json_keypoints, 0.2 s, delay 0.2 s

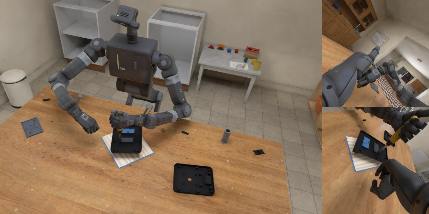R 482 -72 102, 0 0 -100, -1 100 0, 4, tips 17 33 107, 18 61 108, 7 44 74, -10 40 66, -21 39 59. L 453 45 260, -19 -98 11, -97 17 -17, 0, tips 66 -95 79, 21 -45 80, 5 -41 77, -11 -41 76, -29 -48 75. Base. Camera 1317 509 1126, -75 -17 -65, -28 96 7
{"right": {"points": [481.7, -72.3, 222.1, 482.2, -84.2, 102.1, 481.9, -60.2, 102.2], "thumb": [17.1, 33.3, 106.8], "index": [18.0, 60.7, 107.7], "middle": [6.6, 43.8, 74.3], "ring": [-9.7, 39.9, 66.1], "little": [-21.5, 39.4, 59.4]}, "left": {"points": [475.6, 161.7, 247.1, 443.0, 46.4, 258.5, 462.4, 42.9, 261.8], "thumb": [66.3, -94.7, 79.4], "index": [21.5, -45.0, 79.7], "middle": [4.8, -40.9, 77.5], "ring": [-11.3, -41.3, 76.5], "little": [-28.9, -47.6, 75.1]}, "base": [0.0, 0.0, 0.000]}

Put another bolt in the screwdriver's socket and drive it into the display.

{"right": {"points": [482.0, -72.1, 222.0, 482.5, -83.9, 102.0, 482.1, -60.1, 102.0], "index": [17.8, 60.2, 107.5], "middle": [6.5, 43.9, 74.5], "ring": [-9.7, 40.6, 65.5], "little": [-21.6, 39.6, 58.9]}, "left": {"points": [476.0, 162.0, 241.5, 443.4, 46.8, 253.7, 462.8, 43.3, 256.9], "thumb": [64.8, -95.7, 80.0], "index": [21.5, -44.9, 76.6], "middle": [4.8, -41.2, 72.8], "ring": [-11.4, -41.3, 72.3], "little": [-29.0, -47.5, 73.9]}, "base": [0.0, 0.2, 0.000]}
